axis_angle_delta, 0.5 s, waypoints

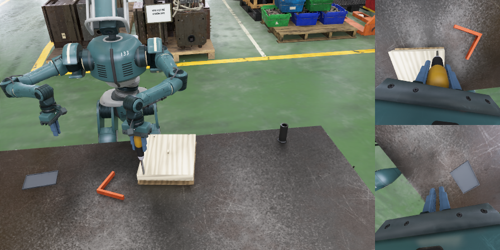R 399 -267 188, 0 0 -100, 96 -28 0, 10. L 590 130 206, 1 0 -100, -37 -93 0, 36. Base. Camera 1708 288 1035, -84 4 -55, 7 100 -4

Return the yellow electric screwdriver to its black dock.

right position: 0.0 0.0 0.0; rotation: 0.38 0.91 0.20 0.1; gripper: 1.0
left position: -0.1 -0.1 1.2; gripper: 0.0
base: 0.0 0.0 0.0
